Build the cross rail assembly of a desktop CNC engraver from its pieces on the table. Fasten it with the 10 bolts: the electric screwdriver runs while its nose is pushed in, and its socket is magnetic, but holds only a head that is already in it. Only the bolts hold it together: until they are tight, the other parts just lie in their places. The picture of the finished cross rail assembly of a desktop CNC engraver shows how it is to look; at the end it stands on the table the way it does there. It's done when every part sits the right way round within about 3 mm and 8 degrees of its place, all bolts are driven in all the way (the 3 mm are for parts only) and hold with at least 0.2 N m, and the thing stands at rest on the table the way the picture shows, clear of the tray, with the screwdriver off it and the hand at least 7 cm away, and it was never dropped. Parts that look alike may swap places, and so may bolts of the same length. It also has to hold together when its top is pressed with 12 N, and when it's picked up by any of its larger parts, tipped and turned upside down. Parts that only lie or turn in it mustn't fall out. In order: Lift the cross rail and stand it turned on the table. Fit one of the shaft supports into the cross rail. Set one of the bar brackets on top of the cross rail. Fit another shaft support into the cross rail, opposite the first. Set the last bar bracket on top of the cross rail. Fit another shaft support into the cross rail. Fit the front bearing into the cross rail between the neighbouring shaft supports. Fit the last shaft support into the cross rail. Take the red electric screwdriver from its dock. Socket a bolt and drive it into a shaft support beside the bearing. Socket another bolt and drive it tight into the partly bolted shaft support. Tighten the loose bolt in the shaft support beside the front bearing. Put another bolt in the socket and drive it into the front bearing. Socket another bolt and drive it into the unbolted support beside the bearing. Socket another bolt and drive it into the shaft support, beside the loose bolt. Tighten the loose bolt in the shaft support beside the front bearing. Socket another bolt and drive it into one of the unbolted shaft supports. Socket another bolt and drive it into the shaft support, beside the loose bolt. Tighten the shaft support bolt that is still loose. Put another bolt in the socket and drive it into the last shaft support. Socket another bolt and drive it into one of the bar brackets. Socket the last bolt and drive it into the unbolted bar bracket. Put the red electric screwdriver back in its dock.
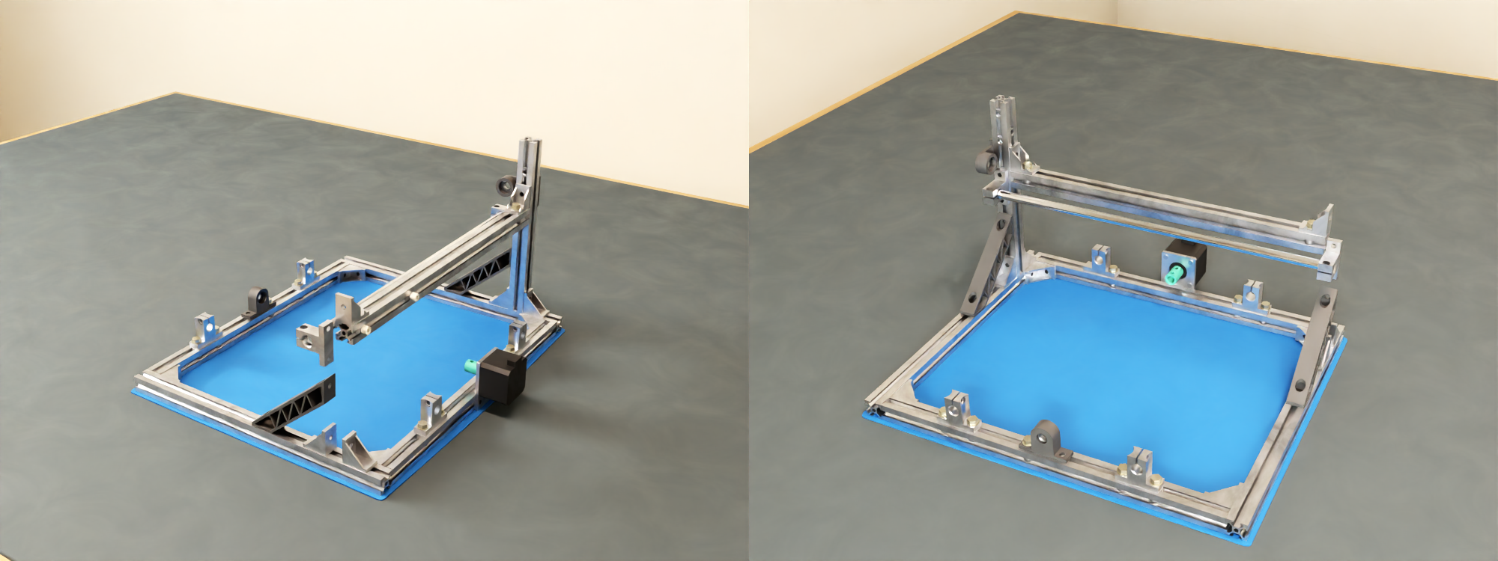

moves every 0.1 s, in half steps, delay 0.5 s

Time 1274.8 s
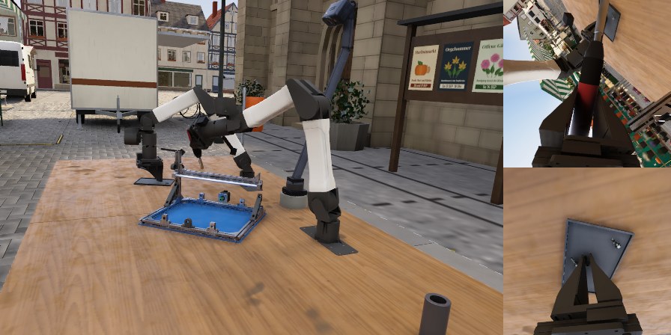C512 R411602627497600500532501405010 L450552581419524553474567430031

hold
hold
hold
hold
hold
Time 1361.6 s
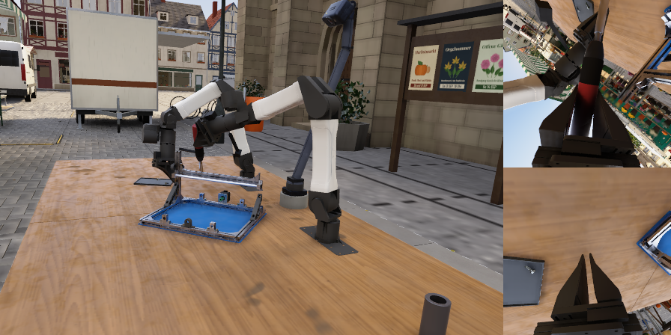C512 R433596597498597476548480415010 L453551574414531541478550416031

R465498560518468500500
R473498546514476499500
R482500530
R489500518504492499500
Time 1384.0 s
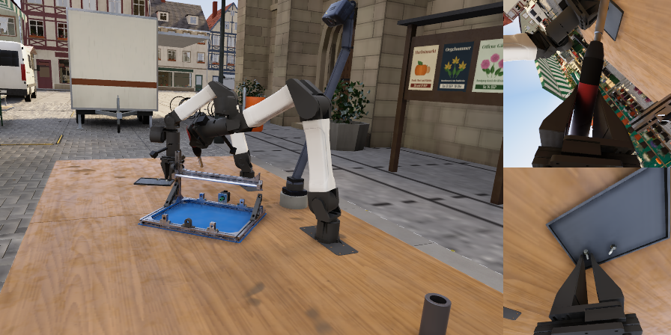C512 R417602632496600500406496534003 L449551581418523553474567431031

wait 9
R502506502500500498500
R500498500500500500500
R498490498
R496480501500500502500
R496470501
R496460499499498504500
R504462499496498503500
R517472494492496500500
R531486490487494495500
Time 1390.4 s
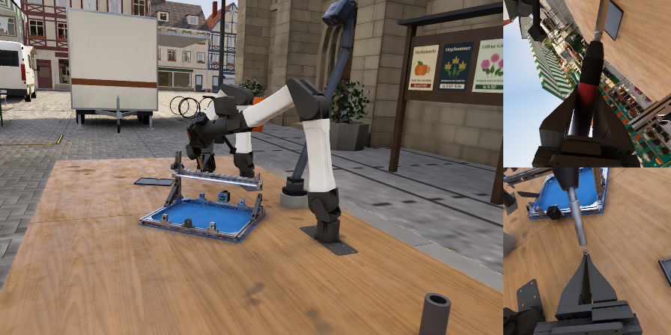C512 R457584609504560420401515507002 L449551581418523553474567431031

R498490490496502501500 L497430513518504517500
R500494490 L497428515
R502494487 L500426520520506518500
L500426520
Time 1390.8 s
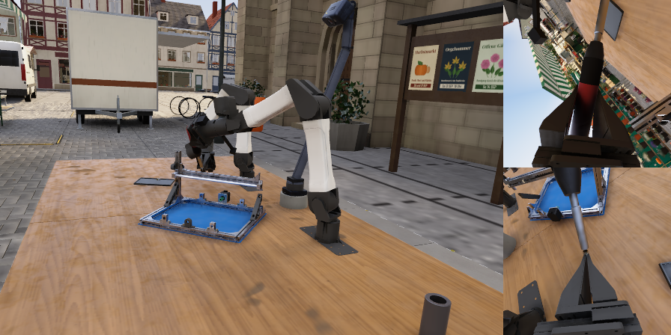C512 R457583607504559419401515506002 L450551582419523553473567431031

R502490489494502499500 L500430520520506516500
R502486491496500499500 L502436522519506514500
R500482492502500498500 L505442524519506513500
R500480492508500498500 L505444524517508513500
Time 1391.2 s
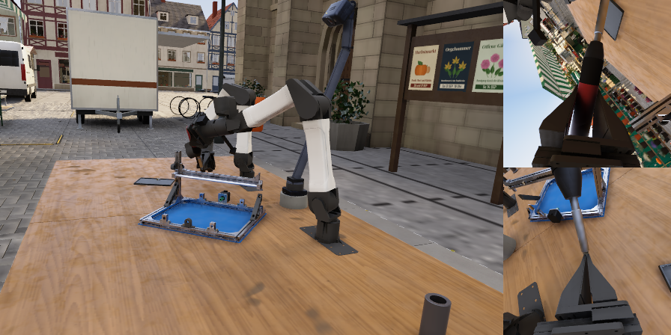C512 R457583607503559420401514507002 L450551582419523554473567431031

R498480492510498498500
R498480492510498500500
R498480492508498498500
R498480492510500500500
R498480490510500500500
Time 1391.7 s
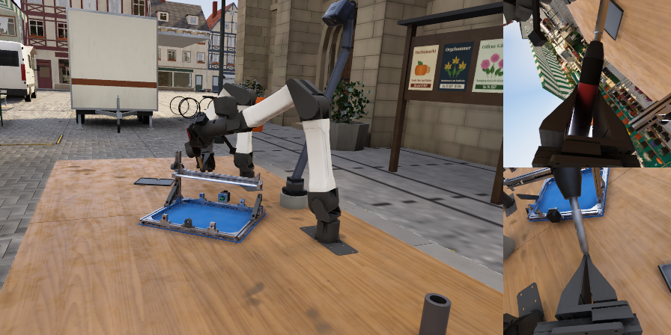C512 R456583607503562421401514507002 L450551582419523554473567431031

R498480490506500499500
hold
hold
hold
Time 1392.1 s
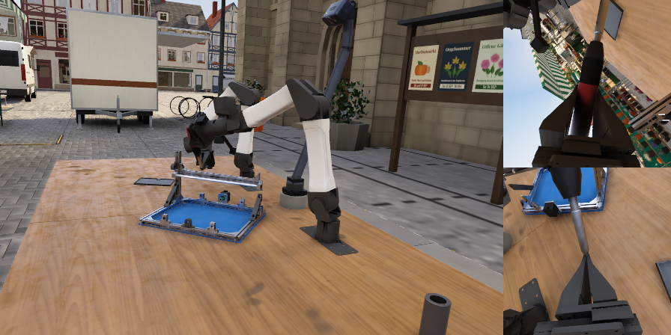C512 R456582607504568427401513507002 L450551582419523554473567431031

hold
hold
hold
hold
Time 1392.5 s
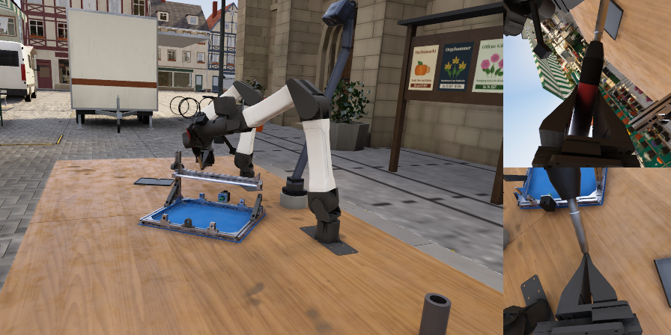C512 R456582607505574433401514507002 L450551582419523554473567431031

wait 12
R498478488492502502500 L509456525514508509500
R495474485486504501500 L515480523509510504500
R492466479480504502500 L526508527504514497500
R491454473472506504500 L541540532498518488500
R487442468466508503500 L554568536492524479500
R486432462462510504500 L565592540488526472500
R487434464462510504500 L565592538
R487444468468508504500 L554574534491524477500
R491456473475506505500 L543550530495520485500
R492466481480506504500 L530526529498516490500
R495476487486504503500 L519498525504512497500
R496486493492502502500 L508468519509506506500
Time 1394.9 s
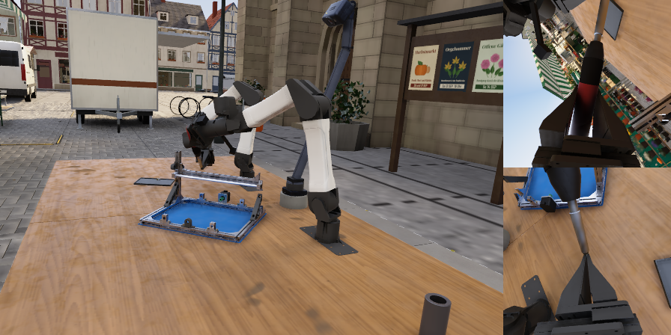C512 R456581606506573432401514507002 L450552582419523554472566431031

R497492495494502501500 L503454516512504510500
L504452518
R499492494 L504452518
hold
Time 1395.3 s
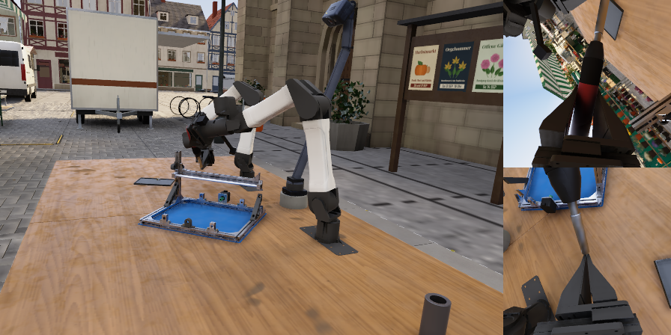C512 R456582607505573432401514508002 L450551582419523554472566431031

R499492494494500501500
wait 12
R499492494494500501515
R499494496496500501511 L501442514513504514500
R500500500498500500500 L494424509516502519500
R502502502500500500500 L491416508518500521500
L493416507
hold
hold
hold
hold
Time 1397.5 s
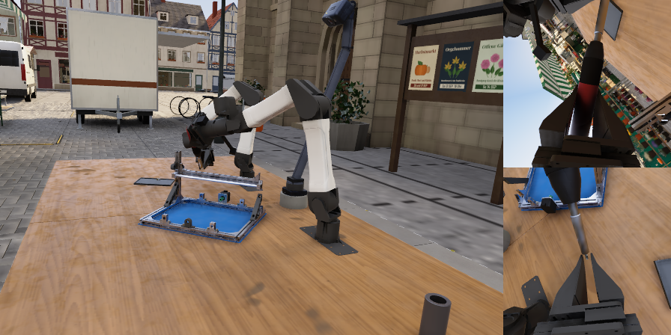C512 R456582607505573432401514508013 L450551581419523554473566430031

hold
hold
hold
hold
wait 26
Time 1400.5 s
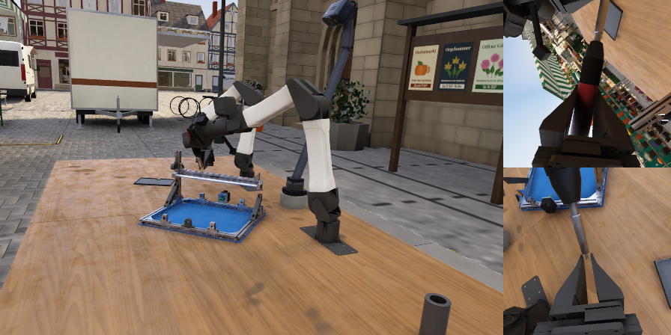C512 R456582607505573432401514508013 L450551581419523554473566430031

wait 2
R502500500500500500500 L493412506
R500500500 L494408501
L496400499519502523500
L493388493
L489378484515500525500
L485370478513500524500
R498498498 L485362477508500527500
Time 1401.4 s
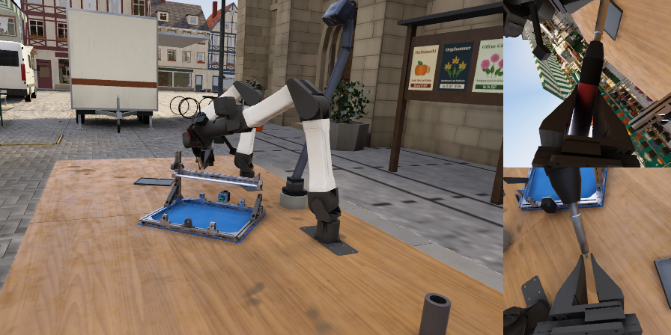C512 R456582607505573432401514508013 L449551581419523553473566430031

R497496496498498502500 L485358478504502528500
R492494491497494505500 L485356475496502529500
R489490486494488509500 L485354468489504529500
R485484475491480514500 L488354460482506530500
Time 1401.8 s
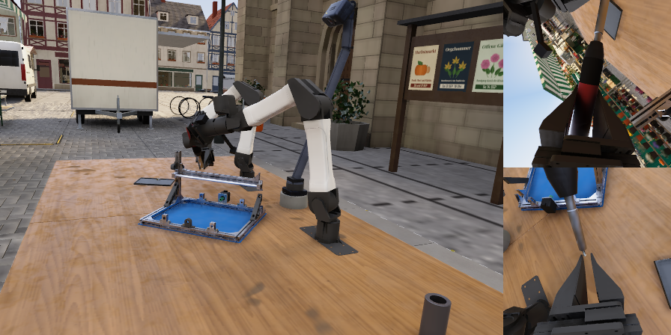C512 R456582607505573432401514508013 L449549579419524554473565429031

R481480467489474517500 L492354453478508533500
R479478457486468519500 L496358448476510533500
R480480453484466520500 L499360447475510536500
R481480447482464520500 L502364449475510536500
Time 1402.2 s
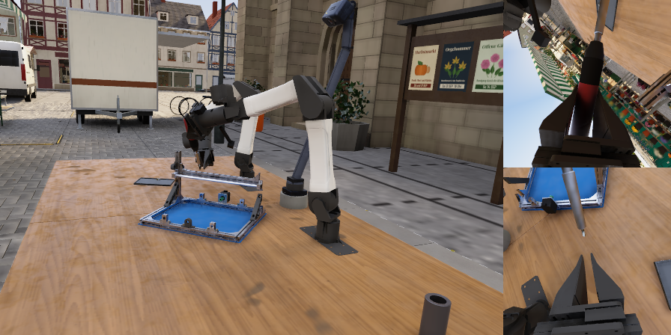C512 R456581605506572431401513505013 L447542574419528552470556423031

R483480446482464520500 L504366448475510538500
R487480444482462520500 L502370449477508537500
R490480443481464518500 L498376449479504539500
R496482440479464518500 L494394460487500537500
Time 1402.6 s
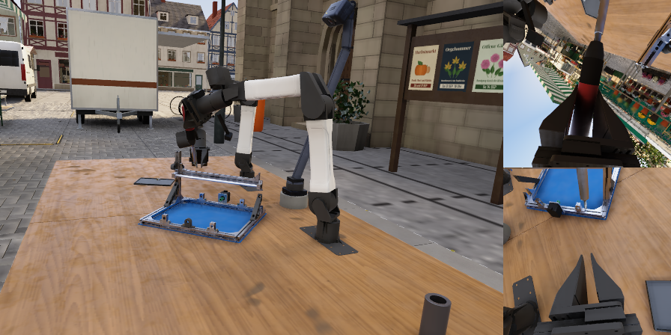C512 R454578599511568428401503487013 L447533565421536550462536415031

R500484439479464517500 L490414471495500534500
R501486436479464517500 L489434484500500531500
R503488434477464517500 L488446490
R507490433477464515500 L489452494
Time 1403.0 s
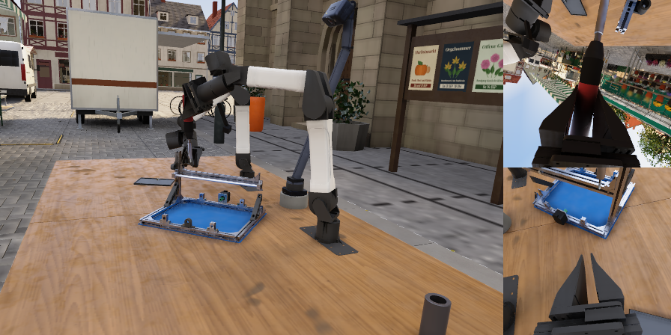C512 R452575590520562425406491467013 L447526556421540546455513412031

R511490434477464515500 L487454498
R516492436477466515500 L488448500
R522490436476466513500
R523494442478470511500 L490430500511498524500
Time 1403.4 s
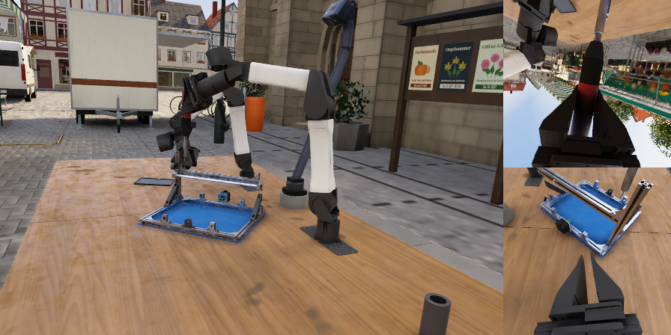C512 R452573580531556423416478450013 L447525553419539544454504411031

R519496451481476508500
R512498467487484505500 L489426498
R504498479
hold
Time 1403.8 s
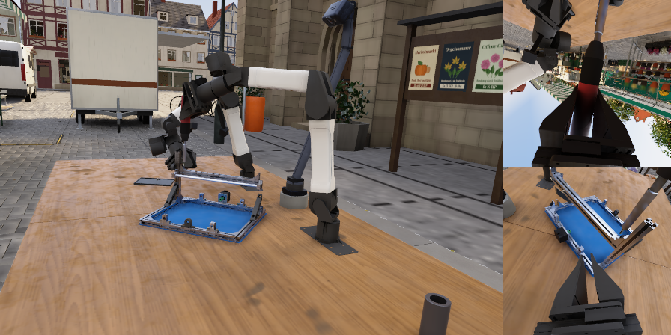C512 R455572569542549424430464438013 L446529553419540544454504411031

hold
hold
hold
hold
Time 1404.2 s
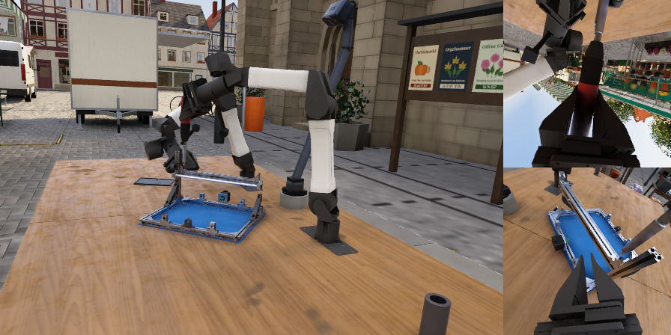C512 R458571563549544425438457434013 L446529553419540544454504411031

hold
hold
hold
hold
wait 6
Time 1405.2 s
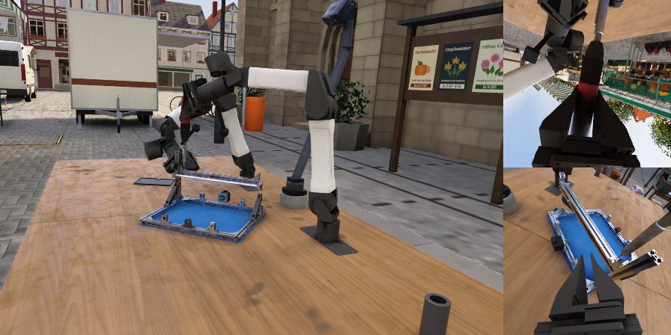C512 R458571563549544425438457434013 L446529553419540544454504411031

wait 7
R497500496 L487436505513498522500
R500500498498500500500 L484448509511498516500
R500500500500500500500 L482452510
L481452508511498516500
hold
hold
hold
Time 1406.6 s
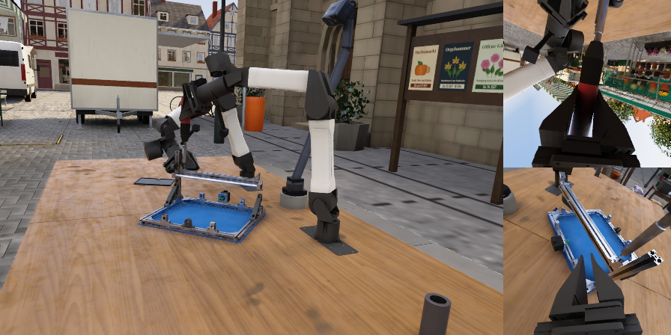C512 R458571563549545425438457434013 L446529554419540544454505411031

hold
hold
hold
hold
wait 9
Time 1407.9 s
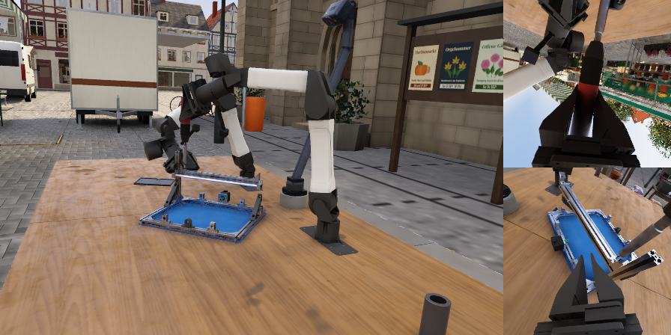C512 R458571563549545425438457434013 L446530554420540544454505411031

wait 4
L484448509508498519500
L487448517506494519500
L489446518504492522500
L492442520
hold
hold
hold
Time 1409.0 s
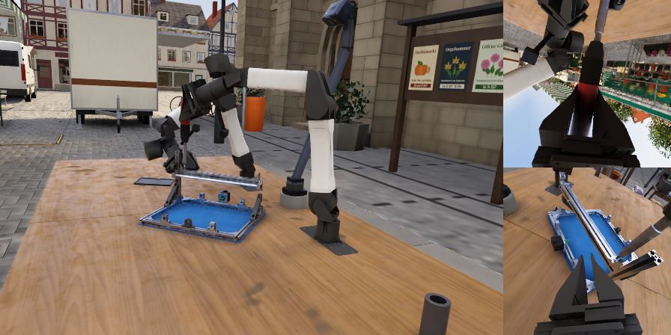C512 R458571563549545425438457434013 L446531554419541542456505411031

hold
hold
hold
hold
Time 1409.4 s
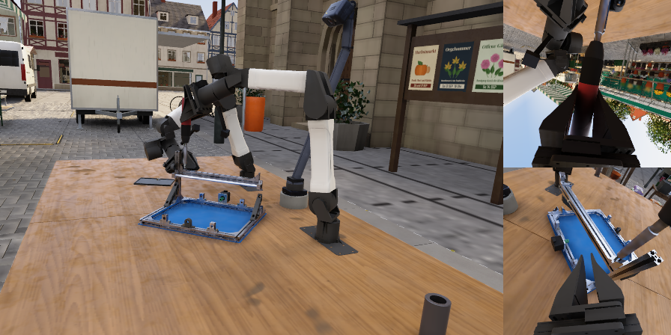C512 R458571563549545425438457434013 L447531555418541540457502410031

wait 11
L486436503512496520500
L486424491518494521500
L487418486520492520500
L487418488
hold
hold
L493418497
hold
hold
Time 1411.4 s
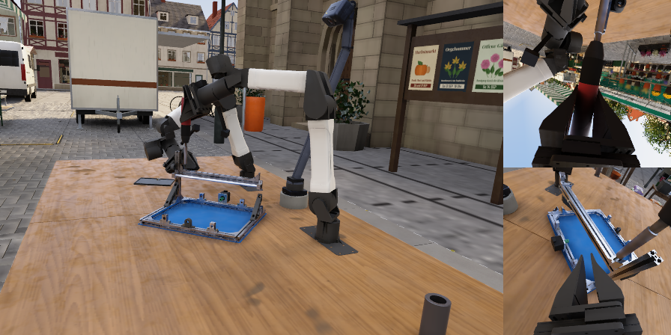C512 R458571563549545425438457434013 L446531554417541539460506409031

hold
hold
hold
hold
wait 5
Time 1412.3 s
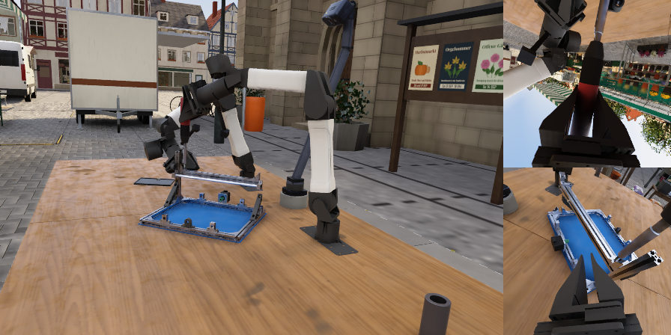C512 R458571563549545425438457434013 L446531553417541538460506408031

hold
hold
hold
L494420499
L488434502512500520500
L483450507509500516500
L482460510
L480466510507500515500
L479466508
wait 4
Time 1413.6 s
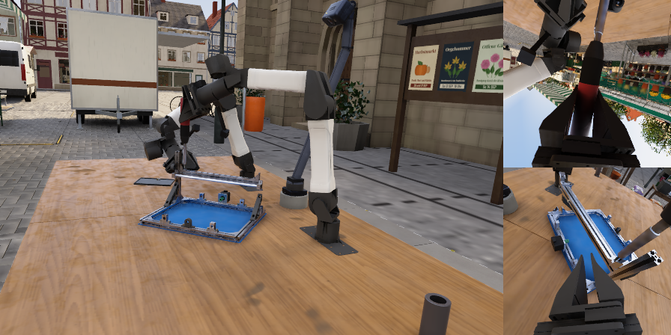C512 R458571563549545425438457434013 L445531554418541539460506409031

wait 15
L485450507510500518500
L491438504511500522500
L493434504513500524500
L492436502
L495434503
L495428503
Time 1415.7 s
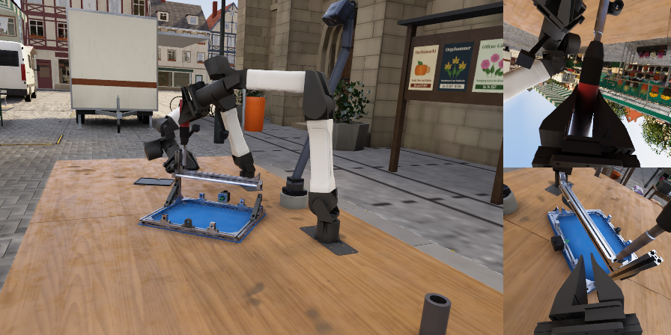C512 R458571563549545425438457434013 L445532554418542539460506409031

L494436501511500522500
L496446501510500518500
L498460500507500513500
L502478500504500507500
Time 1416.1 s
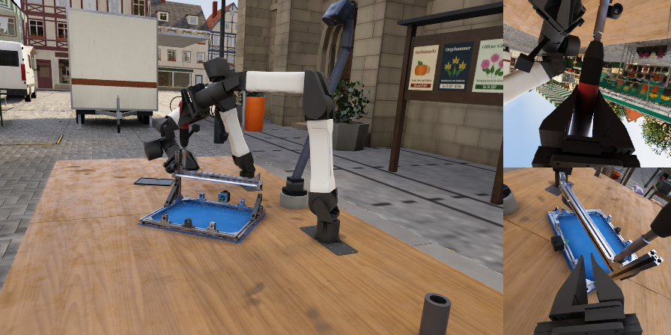C512 R458571563549545425438457434013 L445533554418542539460506409031

L504488497501500504500
L503488495
hold
hold
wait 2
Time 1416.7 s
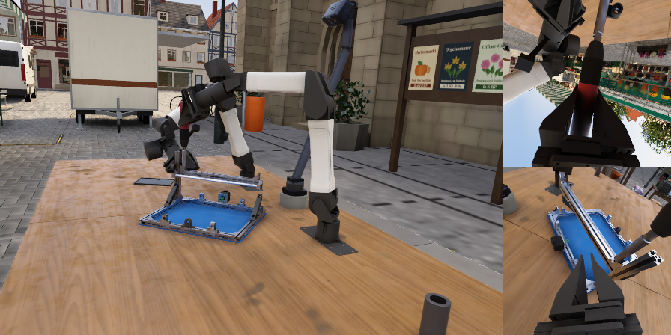C512 R458571563549545425438457434013 L445534554418542539460505409031

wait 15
L502488498
L493488497
L487486495502498508500
L483482495
L481478496502498510500
L481476496502496512500
L481474496
L481472496
L483474497
L490482500502500508500
L498492502500502502500
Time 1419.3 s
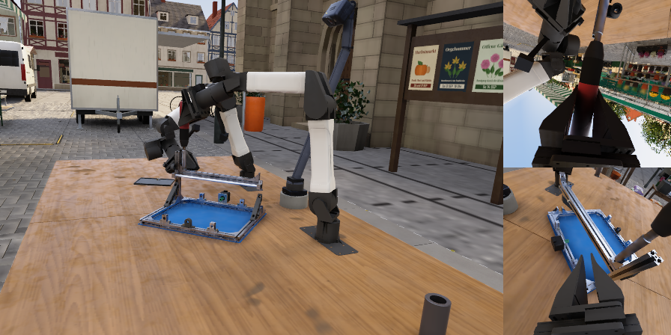C512 R458571563549545425438457434013 L445534553417542538460505408031

L500494502
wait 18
L498492502
L500492512504502501500
L500490518507502503500
L500488522507504503500
L501488526509506502500
L501484526
L502484528509506504500
hold
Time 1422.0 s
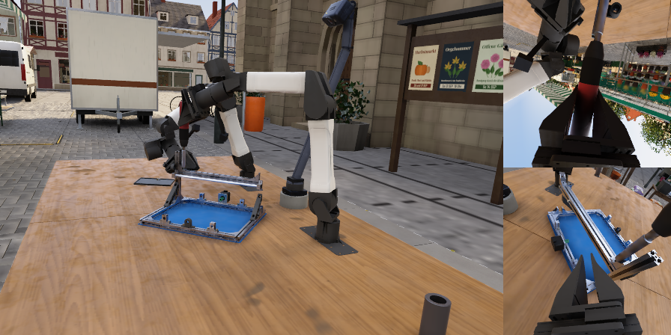C512 R458571563549545425438457434013 L445534554418542539460506409031

L501484526
L500490512505502503500
L498494500500500502500
L498494498498500502500
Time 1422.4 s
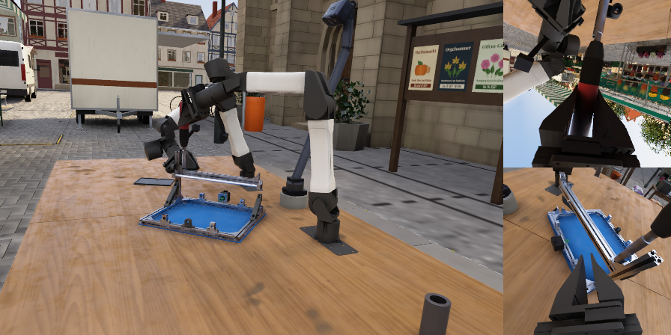C512 R458571563549545425438457434013 L445534555418542539460506409031

hold
hold
hold
hold
hold
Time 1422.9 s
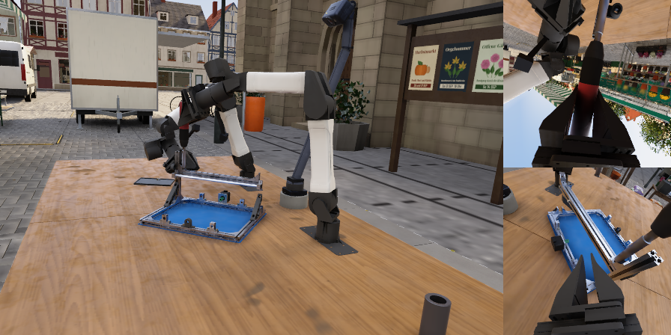C512 R458571563549545425438457434013 L445534554418542538460506408031

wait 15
L502508500498500498500
L507528496494500491500
L516558489488500482500
L529592482482500471500
L544626477475502458500
L561658467468502445500
L565664466468502441500
L565664466
L565662466
L565662466
hold
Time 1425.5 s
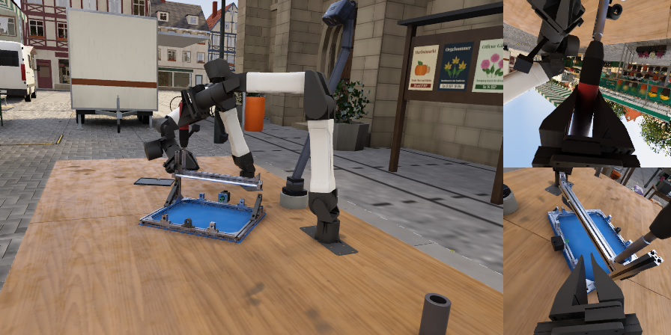C512 R458571563549545425438457434013 L445535554418543538460505408031

hold
hold
hold
L565660466
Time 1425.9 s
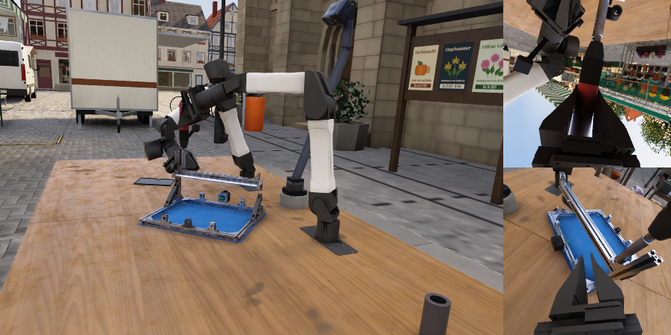C512 R458571563549545425438457434013 L445536554418543538460505408031

hold
L564660465
L564662465
hold
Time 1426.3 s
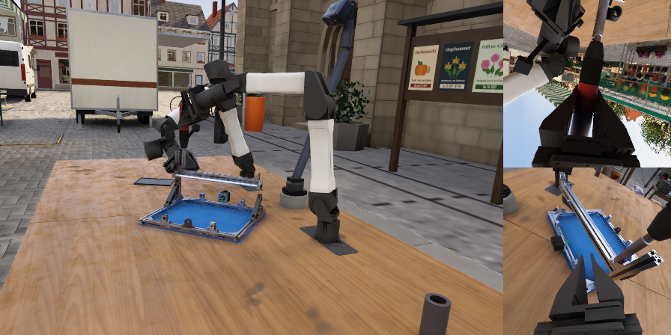C512 R458571563549545425438457434013 L445536554418543538460505408031

hold
hold
L562660465
hold
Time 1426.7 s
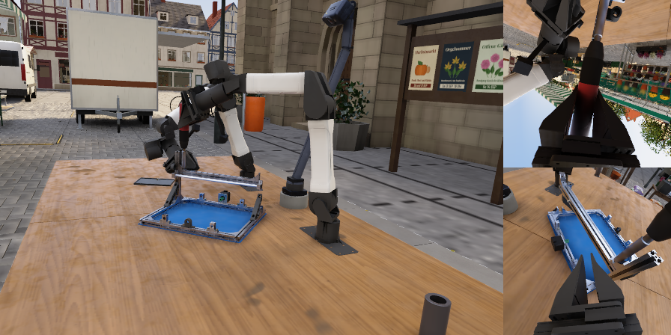C512 R458571563549545425438457434013 L445537554418543538460505408031

hold
L565660466
L565662466
hold
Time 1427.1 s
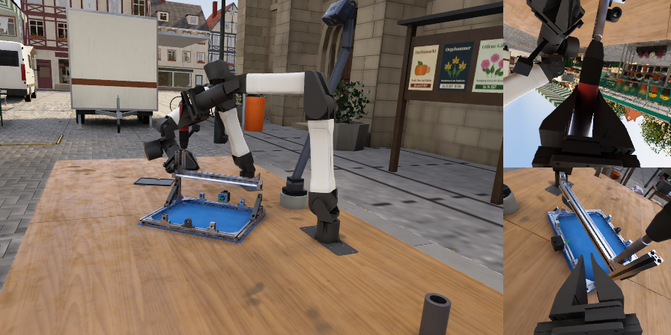C512 R458571563549545425438457434013 L445537554418543538460505408031

hold
L564662465
hold
hold
